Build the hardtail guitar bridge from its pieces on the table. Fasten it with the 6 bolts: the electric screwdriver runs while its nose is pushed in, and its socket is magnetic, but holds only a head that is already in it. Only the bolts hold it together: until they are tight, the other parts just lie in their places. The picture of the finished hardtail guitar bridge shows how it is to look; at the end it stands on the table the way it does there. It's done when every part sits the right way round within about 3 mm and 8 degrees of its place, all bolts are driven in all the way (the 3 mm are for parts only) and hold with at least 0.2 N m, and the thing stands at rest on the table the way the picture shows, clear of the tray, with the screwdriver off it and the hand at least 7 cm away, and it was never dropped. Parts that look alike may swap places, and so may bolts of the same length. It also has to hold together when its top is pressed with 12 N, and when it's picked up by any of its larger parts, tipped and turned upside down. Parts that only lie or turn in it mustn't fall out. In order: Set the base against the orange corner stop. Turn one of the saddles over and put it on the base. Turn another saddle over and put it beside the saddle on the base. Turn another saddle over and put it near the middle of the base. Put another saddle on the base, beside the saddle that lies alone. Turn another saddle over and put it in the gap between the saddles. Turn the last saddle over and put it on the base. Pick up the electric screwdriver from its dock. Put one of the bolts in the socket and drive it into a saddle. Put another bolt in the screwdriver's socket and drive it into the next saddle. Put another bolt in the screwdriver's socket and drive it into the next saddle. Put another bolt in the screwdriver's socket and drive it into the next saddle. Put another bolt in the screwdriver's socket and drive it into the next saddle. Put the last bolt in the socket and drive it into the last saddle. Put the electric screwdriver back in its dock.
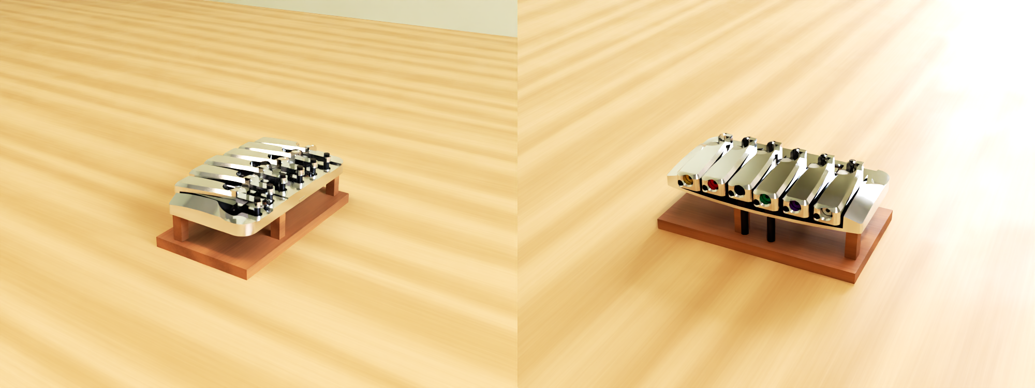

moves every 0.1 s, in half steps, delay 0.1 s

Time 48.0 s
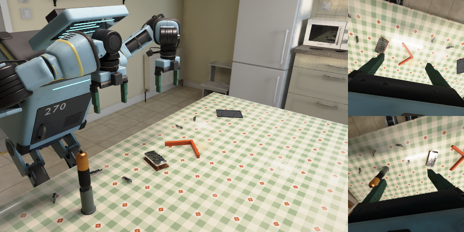C524 R448595468500600500558500581110e395561416 L494601537500600500559500581110e481546613

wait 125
L502500500
L504500499496498499500
L506500497492496499500
L508498497490494499500e494502513
L511496494488492498500
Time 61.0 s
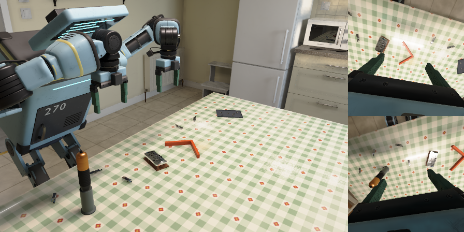C524 R448595468500600500558500581110e395561416 L495601537501600496557503582110e480546615

L513496492485490496500
L515496494481490497500e489508524
L519494491477490495500
L521490489475488495500e488514532
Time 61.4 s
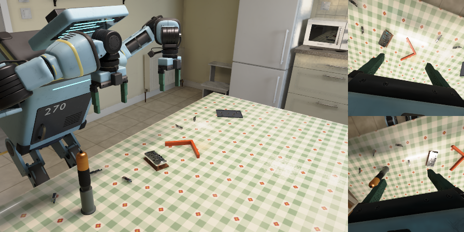C524 R448595468500600500558500581110e395561416 L498600536504599484551512585110e478549620

L523488489471486496500e486514532
L524486486469484496500
L526484484465484497500e487526536
L528480484463484497500e485528536
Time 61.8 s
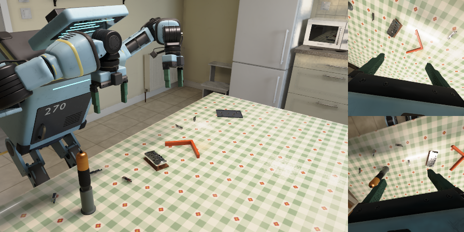C524 R448595468500600500558500581110e395561416 L503597533510593464542529586110e475553627

L528474482459486496500e485534538
L528470482457486496500e487540538
L527464480453486497500e487544536
L525458478451486497500e488548532
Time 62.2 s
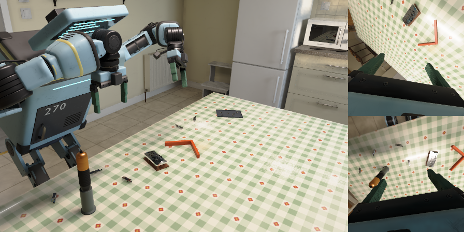C524 R448595468500600500558500581110e395561416 L510590528519574435534557575110e472561635

L523452479447488499500e492554529
L519446479445490500500e494558527
L515440480443490500500e497562521
L509434479439494500500e500568514
